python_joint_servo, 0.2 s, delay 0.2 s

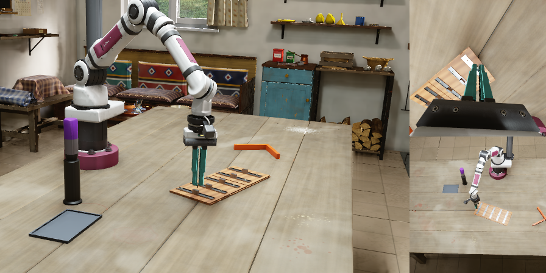R joints 24 46 89 -15 53 -153, 414 -187 817, -1 -1 -100, -90 -44 1, 5. Camera 752 -1339 1242, -26 93 -25, 96 28 4
arm.servo_j([0.420, 0.801, 1.558, -0.254, 0.920, -2.678])
arm.gripper.move(0.005)

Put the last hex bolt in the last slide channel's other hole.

arm.servo_j([0.365, 0.856, 1.521, -0.239, 0.886, -2.917])
arm.gripper.move(0.000)
